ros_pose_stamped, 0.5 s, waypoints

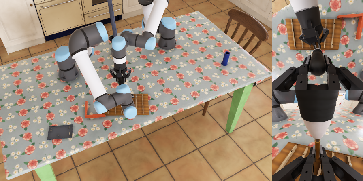R 465 -153 816, -89 18 -41, 20 98 0, 9. L 458 -152 952, 4 -2 -100, -42 -91 0, 35. Camera 1603 -565 2151, -62 28 -73, 42 91 -1
right_pose: {position: {x: 0.4652, y: -0.1529, z: 0.8162}, orientation: {x: -0.083, y: -0.836, z: -0.056, w: 0.540}}
right_gripper: {position: 0.0094}
left_pose: {position: {x: 0.4579, y: -0.1522, z: 0.9520}, orientation: {x: 0.977, y: -0.214, z: 0.023, w: 0.005}}
left_gripper: {position: 0.0354}

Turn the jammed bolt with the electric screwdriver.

right_pose: {position: {x: 0.4652, y: -0.1518, z: 0.8162}, orientation: {x: -0.084, y: -0.836, z: -0.056, w: 0.540}}
right_gripper: {position: 0.0216}
left_pose: {position: {x: 0.4579, y: -0.1521, z: 0.9520}, orientation: {x: 0.977, y: -0.214, z: 0.023, w: 0.007}}
left_gripper: {position: 0.0253}
